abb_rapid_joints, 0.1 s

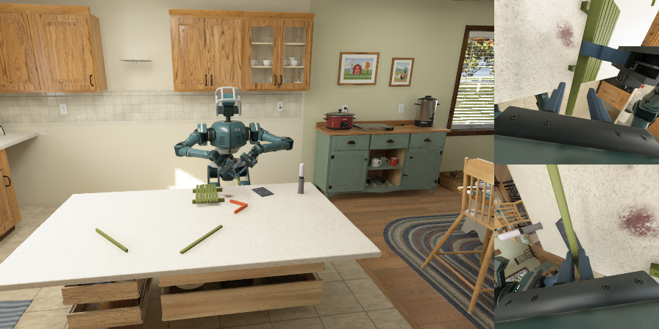R joints 79 31 -82 82 -68 58 -138, 526 -2 897, 0 70 -71, 0 -71 -70, 10. L joints 80 42 -82 103 -71 54 -127, 455 23 917, 0 -71 -71, 1 -71 71, 42. Torso joints 318. Base. Camera 2492 -236 1568, -95 15 -29, 16 99 0
T_ROB_R: MoveAbsJ [79.0,30.6,-82.1,82.4,-68.1,57.7,-138.0], vmax, fine, tool0;
T_ROB_R: g_MoveTo 9.6;
T_ROB_L: MoveAbsJ [80.1,41.9,-82.4,103.1,-71.4,54.3,-127.2], vmax, fine, tool0;
T_ROB_L: g_MoveTo 41.7;
Set_torso [318.5];
Set_base [0.0,0.0,0.0];

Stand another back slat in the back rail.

T_ROB_R: g_MoveTo 0.0;
T_ROB_L: MoveAbsJ [79.3,40.3,-83.3,102.8,-73.2,52.8,-126.2], vmax, fine, tool0;
